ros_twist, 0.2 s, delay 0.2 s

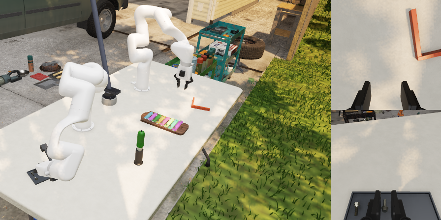R 174 -731 40, -82 29 -50, 33 94 0, 15. L 390 301 150, 0 0 -100, 100 4 0, 45. Camera 1058 -1475 1010, -35 80 -49, 88 46 12

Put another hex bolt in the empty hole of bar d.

right_twist: {linear: {x: -0.001, y: -0.001, z: -0.016}, angular: {x: 0.00, y: 0.00, z: 0.00}}
right_gripper: {position: 0.015}
left_twist: {linear: {x: 0.000, y: 0.000, z: 0.000}, angular: {x: 0.00, y: 0.00, z: 0.00}}
left_gripper: {position: 0.045}
